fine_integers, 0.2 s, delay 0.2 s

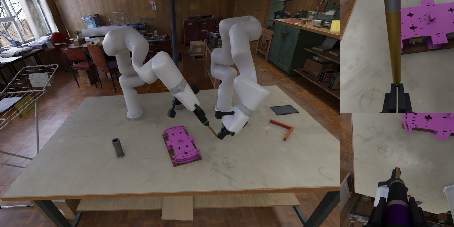R 517 87 292, -8 51 -86, -92 -36 -13, 31. L 495 211 134, 10 -58 -81, -99 -15 -2, 2. Camera 1165 10 724, -83 -6 -55, -2 100 -8
51661,8740,29237,-22511,14809,5065,3111,49505,21079,13420,20206,-17389,6734,174

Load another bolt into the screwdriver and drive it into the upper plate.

51688,8764,29136,-20808,17610,5753,0,49415,20956,13443,20178,-17379,6764,0
